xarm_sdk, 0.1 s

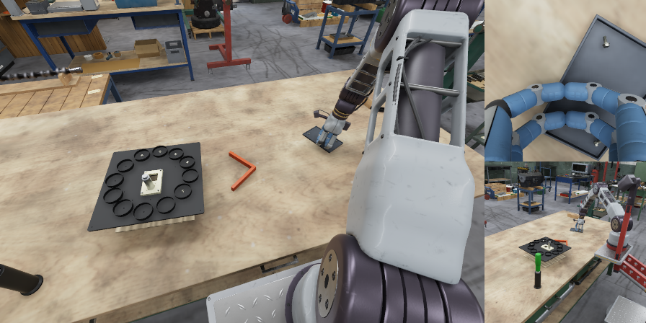R 821 -341 5, 5 14 -99, 78 -62 -5, 0, tips 19 -7 131, 18 6 130, -18 7 131, -18 -7 131. Base. Head -16 48. Camera 290 168 614, 64 -18 -74, -27 -96 0
arm.set_servo_cartesian([821.4, -340.5, 5.2, -177.2, -8.3, 51.1])
arm.set_gripper_position(0)
arm.move_thumb(18.6, -6.7, 130.5)
arm.move_index(18.4, 6.0, 130.3)
arm.move_middle(-18.4, 6.7, 131.0)
arm.move_ring(-18.4, -7.1, 130.8)
base.move(0.0, 0.0, 0.0)
head.move(-15.9, 48.0)

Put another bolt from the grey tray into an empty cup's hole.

arm.set_servo_cartesian([820.7, -339.3, 7.2, -177.2, -8.3, 51.6])
arm.move_thumb(18.5, -4.9, 129.7)
arm.move_index(18.4, 2.9, 128.7)
arm.move_middle(-18.4, 2.7, 129.1)
arm.move_ring(-18.4, -3.2, 128.8)
